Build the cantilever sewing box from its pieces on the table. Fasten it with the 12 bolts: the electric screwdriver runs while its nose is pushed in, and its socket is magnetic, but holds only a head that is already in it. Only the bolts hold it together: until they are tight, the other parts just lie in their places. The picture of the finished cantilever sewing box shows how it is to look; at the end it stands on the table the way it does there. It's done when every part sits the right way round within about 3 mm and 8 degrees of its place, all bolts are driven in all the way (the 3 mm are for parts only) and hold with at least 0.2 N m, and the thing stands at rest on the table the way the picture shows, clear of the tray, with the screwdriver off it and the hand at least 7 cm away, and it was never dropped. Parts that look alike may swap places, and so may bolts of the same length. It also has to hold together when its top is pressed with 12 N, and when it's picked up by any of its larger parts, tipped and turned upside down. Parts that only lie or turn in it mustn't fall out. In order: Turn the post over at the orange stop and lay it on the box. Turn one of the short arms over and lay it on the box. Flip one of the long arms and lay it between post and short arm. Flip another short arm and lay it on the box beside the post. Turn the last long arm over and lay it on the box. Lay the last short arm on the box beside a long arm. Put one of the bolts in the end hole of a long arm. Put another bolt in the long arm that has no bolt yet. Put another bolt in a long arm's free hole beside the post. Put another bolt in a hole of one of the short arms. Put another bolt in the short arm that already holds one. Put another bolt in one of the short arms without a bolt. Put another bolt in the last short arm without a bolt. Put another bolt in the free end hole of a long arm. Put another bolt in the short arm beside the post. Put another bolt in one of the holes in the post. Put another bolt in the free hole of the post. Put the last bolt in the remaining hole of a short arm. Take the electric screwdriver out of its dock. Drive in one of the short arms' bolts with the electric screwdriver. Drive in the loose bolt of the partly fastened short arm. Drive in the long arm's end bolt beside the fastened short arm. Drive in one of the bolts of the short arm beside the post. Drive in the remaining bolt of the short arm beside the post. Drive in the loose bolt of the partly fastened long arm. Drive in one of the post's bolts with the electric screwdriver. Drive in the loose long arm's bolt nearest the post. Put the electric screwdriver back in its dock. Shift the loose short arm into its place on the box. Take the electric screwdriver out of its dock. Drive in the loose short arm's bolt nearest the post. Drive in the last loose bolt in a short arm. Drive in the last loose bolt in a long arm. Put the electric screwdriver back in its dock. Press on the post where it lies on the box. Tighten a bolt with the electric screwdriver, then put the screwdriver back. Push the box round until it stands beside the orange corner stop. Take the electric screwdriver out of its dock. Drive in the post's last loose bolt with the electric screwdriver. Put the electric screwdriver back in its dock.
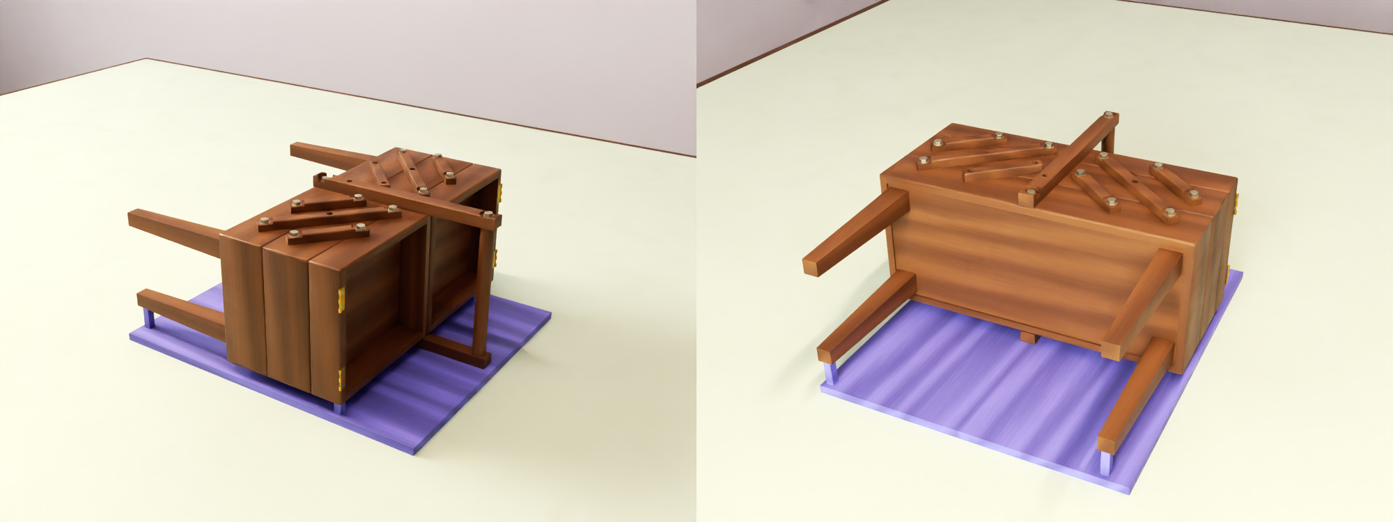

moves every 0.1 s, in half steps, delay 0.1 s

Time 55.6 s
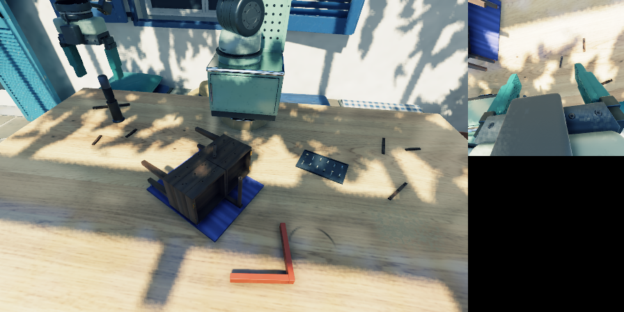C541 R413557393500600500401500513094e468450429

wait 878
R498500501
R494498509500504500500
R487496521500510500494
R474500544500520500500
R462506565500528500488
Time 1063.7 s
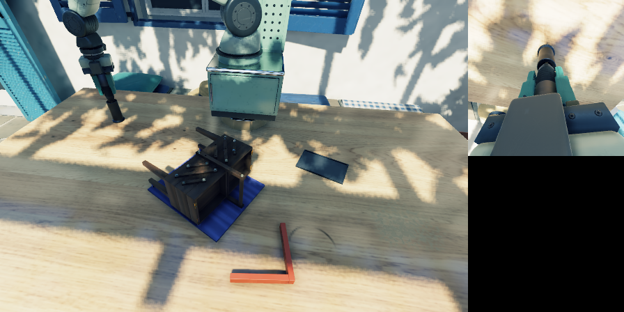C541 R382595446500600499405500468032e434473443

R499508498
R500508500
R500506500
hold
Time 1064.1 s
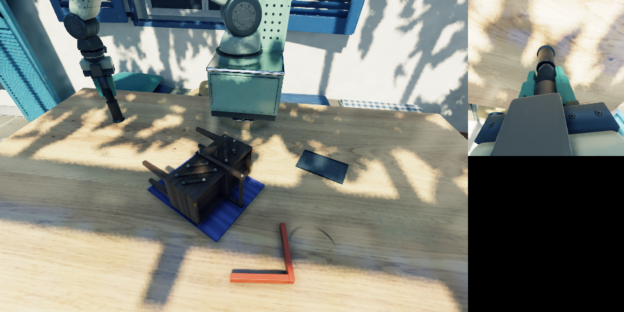C541 R382597446500600499405500468032e433474443

hold
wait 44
R500500500500500500520
hold
hold
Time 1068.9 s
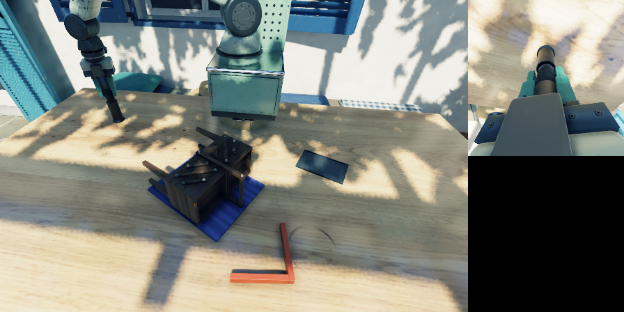C541 R382597446500600499405500468040e433475443

hold
R500498500
R500488500
R500472500
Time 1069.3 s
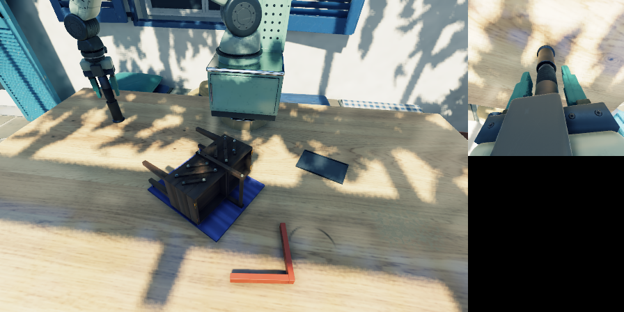C541 R382597446500600499405500468052e433474443

R500448500
R500428500
R502418499
R508420494499502498503
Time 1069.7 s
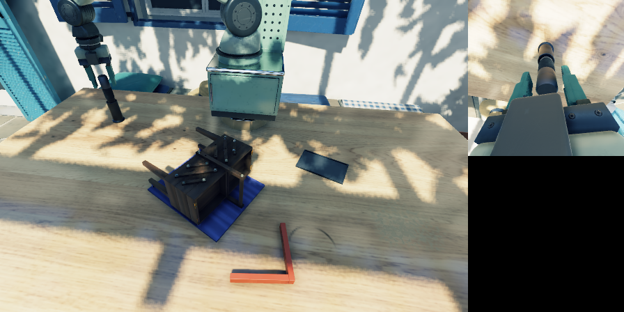C541 R382585446500600499405499468052e438469444

R525434483
R545454470500504500497
R568474454
R581486445502506499495
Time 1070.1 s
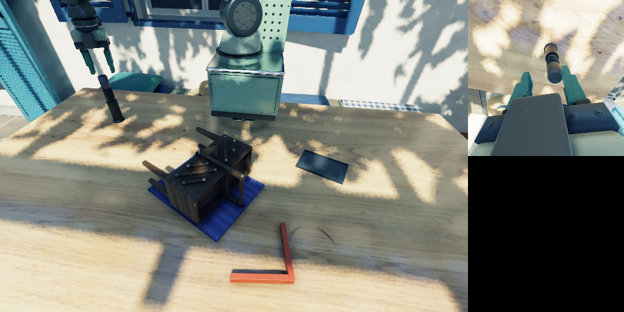C541 R389573442500600499405499470052e447460443

R586496442502506499505
R588498441502506499500
R588500441500506500500
R588500441500506500496
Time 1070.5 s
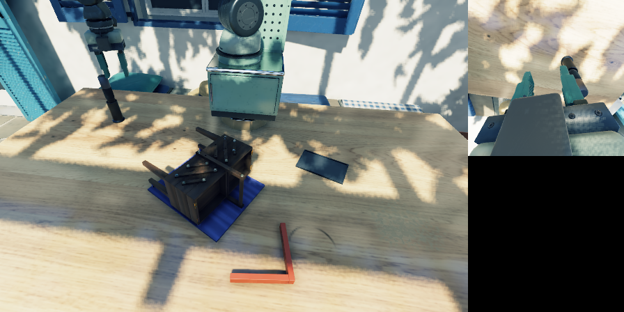C541 R407572430500600500403500474047e459452437

R589502440502506499500
R586504442502506499500
R586506442500508500500
R588506441500508500496
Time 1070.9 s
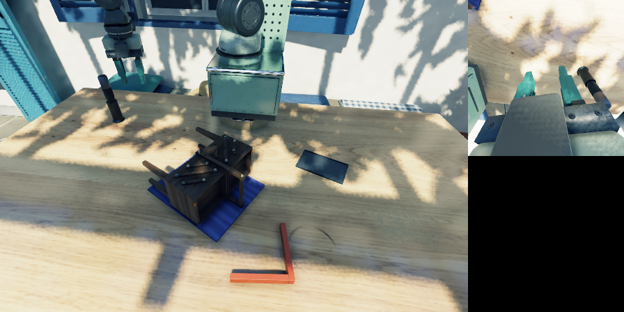C541 R425573418499600501402500478043e469448433

R589506440500506500500
R588506438502506499500
R588506441502506499500
R586508442500506500496
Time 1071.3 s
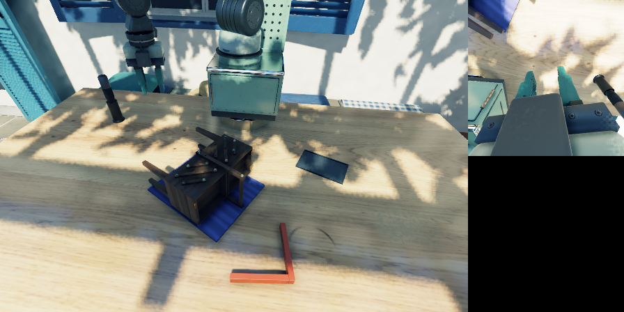C541 R443574405499600501401500483039e479446428

R589510442500506500500
R588510441500506500500
R589510440501506497500e547504466
R589510440501506497496
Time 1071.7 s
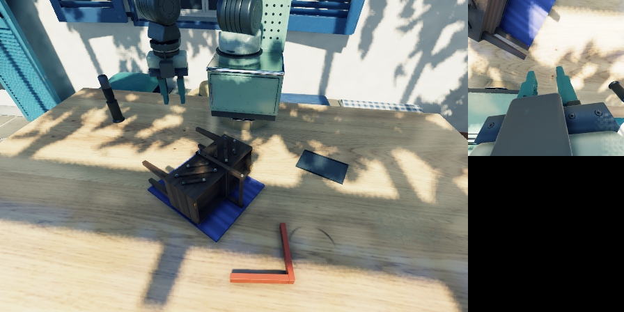C541 R461576393499600502401499488035e488446422

R589510440500506500500
R591512441500506500500
R587516443500506500500
R585520443502506499496
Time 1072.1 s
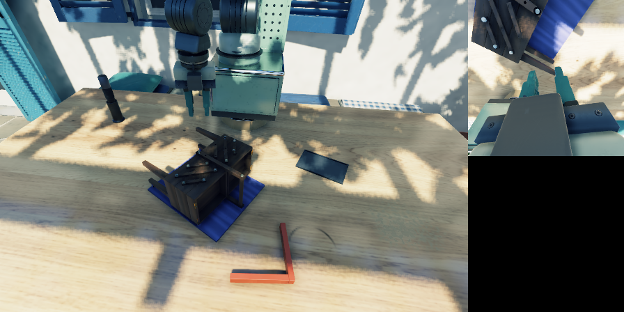C541 R480578381499600502400499492031e498447415

R582522442502506499500
R577526446499506498500
R565530456499504498500
R548532468499504498500
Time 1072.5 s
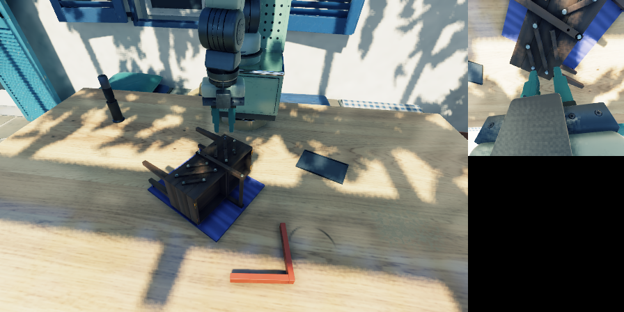C541 R497583370500600503400500497027e507452406

R530526480
R515518490
R505508497500500500500
hold
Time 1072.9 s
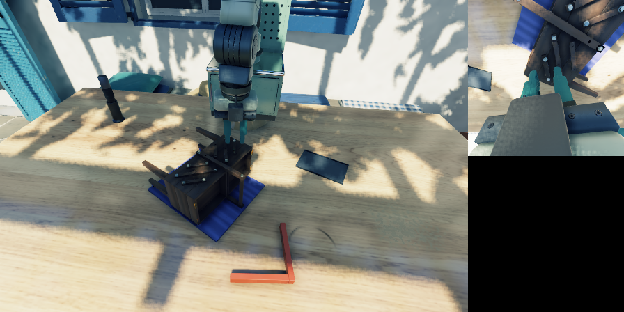C541 R503588366500600503400500498027e511456400

hold
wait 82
R500500500500500500497
R498502501500500500507
R498504501500500500490
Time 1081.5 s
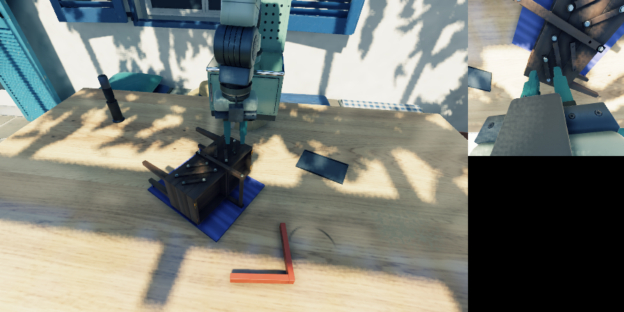C541 R502588366500600503400500498027e511456400

R498508501500500500495
R500512500500500500491
R500514500
R500514500
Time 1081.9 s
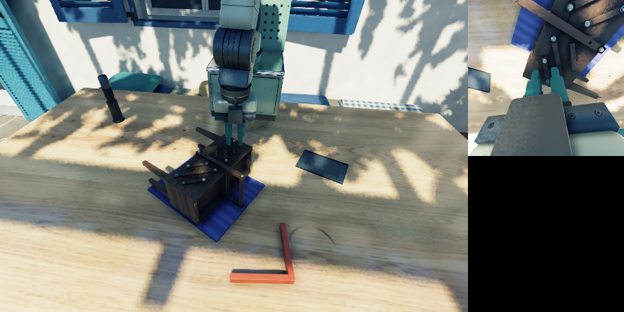C541 R502590366500600503400500498016e510457398

R500514500
R499514503503502501500
R499510503
R500508500500500500503
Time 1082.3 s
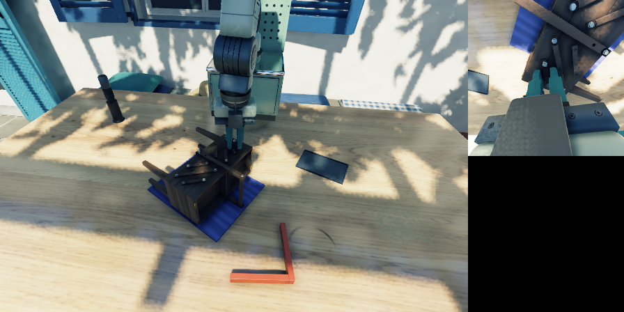C541 R502593366500600504400500498015e510459396

R502508499
R500508500
R500504500500500500496
R499502498
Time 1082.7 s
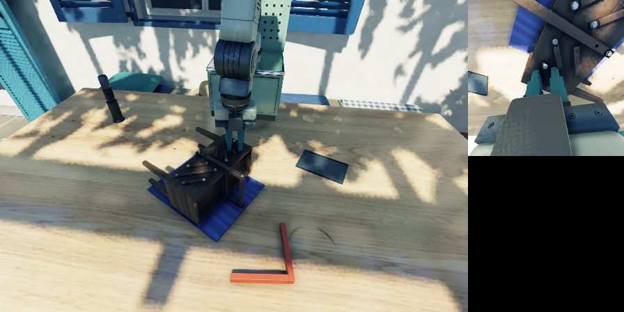C541 R502594367500600504400500498018e510460395

R499500498500500500491
R500500500
R500500500500500500497
hold
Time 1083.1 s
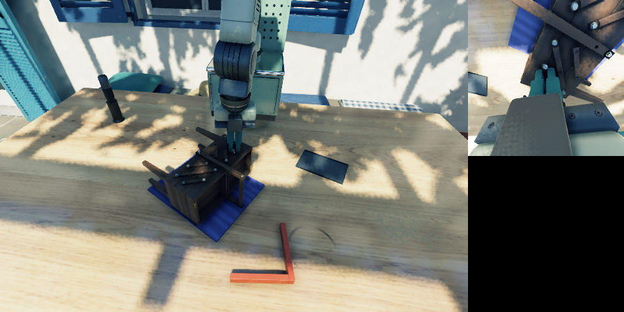C541 R502595366500600504400500498008e510461394

hold
hold
R500498500500500500504
R503496501
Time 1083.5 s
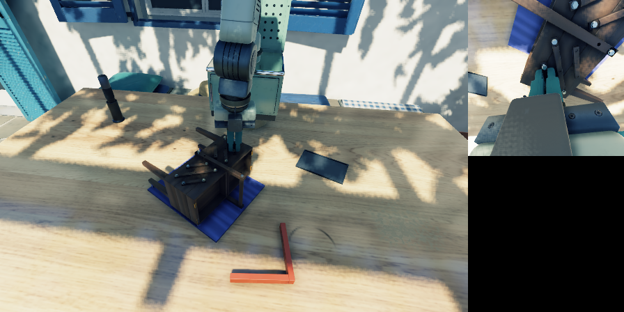C541 R502595366500600504400500498008e510461394

R502494499
R500492500
R500492500
R500492500
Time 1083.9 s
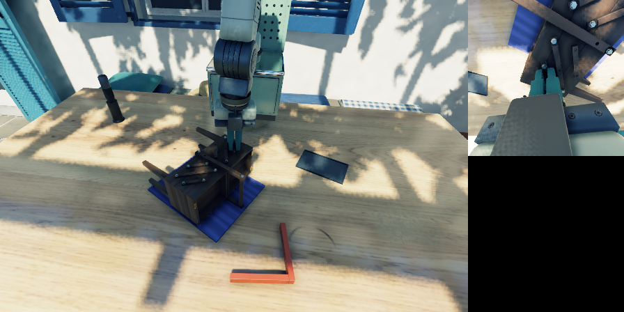C541 R502594366500600504400500498008e510460395

R502492499
R503492501497498499500
R503492501
R501494502496494501500
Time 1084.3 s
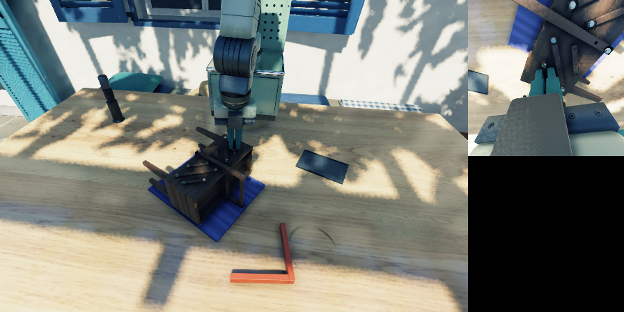C541 R502593366500600504400500498008e510459396

R502494503496492501500
R502496503494494499500
R503496501496496498500
R502498499497498499500
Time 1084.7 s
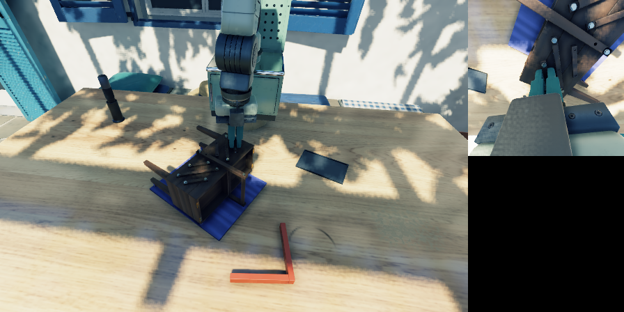C541 R503592367500600501400500494008e509458397

R500496500498498501500
hold
R500498500
hold
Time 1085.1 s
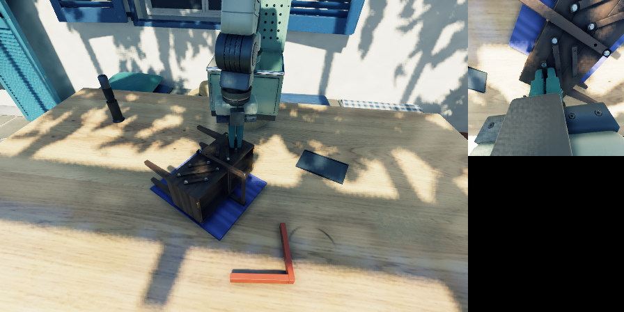C541 R503592367500600500400500492008e509458398

hold
hold
hold
hold
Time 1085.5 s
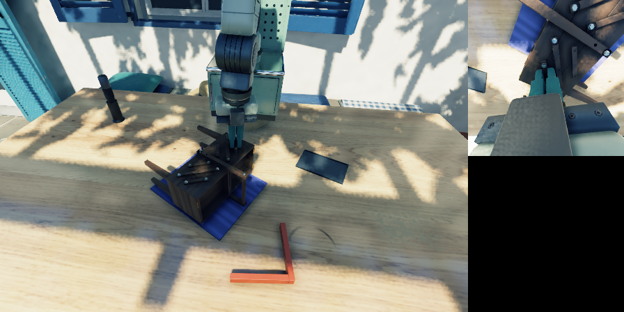C541 R503592367500600500400500492008e509458397

hold
hold
hold
hold
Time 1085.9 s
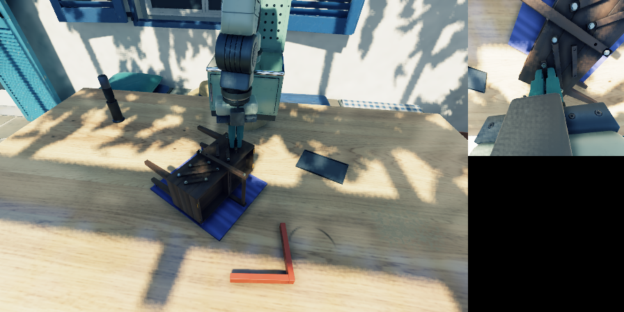C541 R503592367500600500400500492008e509458397

hold
hold
hold
hold
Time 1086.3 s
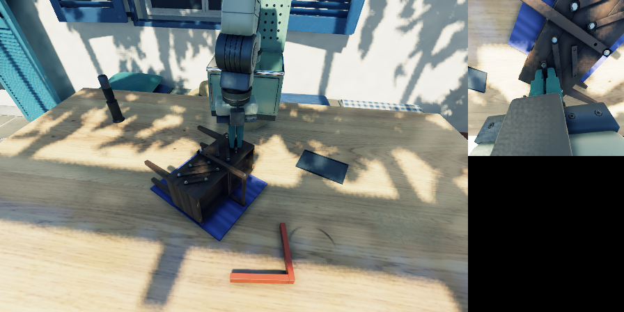C541 R503592367500600500400500492008e509458397

hold
hold
hold
hold
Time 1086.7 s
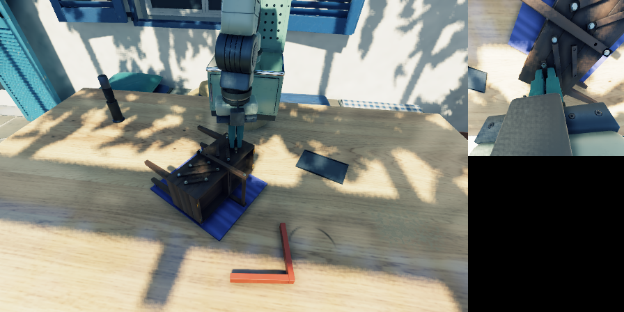C541 R503592367500600500400500492008e509458397

hold
hold
hold
hold
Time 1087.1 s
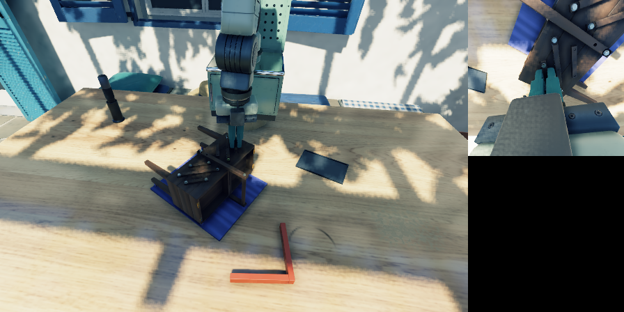C541 R503592367500600500400500492008e509458397

hold
hold
hold
hold
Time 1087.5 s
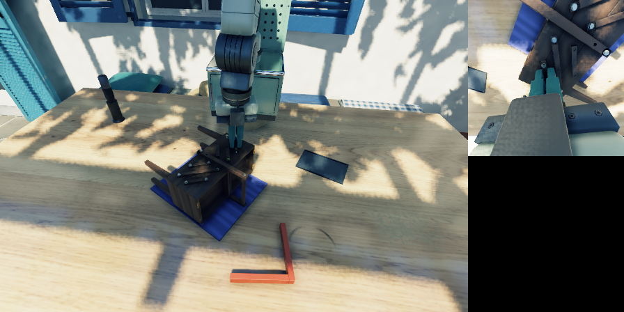C541 R503592367500600500400500492008e509458397

hold
hold
hold
hold
